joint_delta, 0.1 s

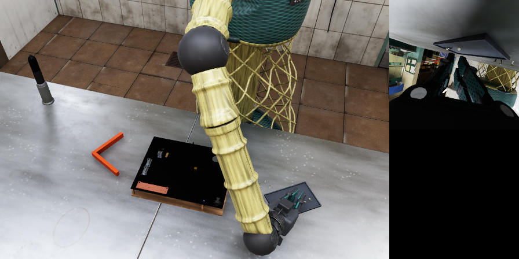R joints 98 39 20 71 17 -82 34, 701 -335 809, -35 87 -36, -93 -37 1, 12. Torso joints 700. Base. Camera 1094 -893 1762, -60 33 -73, 48 88 0

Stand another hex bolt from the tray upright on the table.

R479496512479506469493494 B500500500
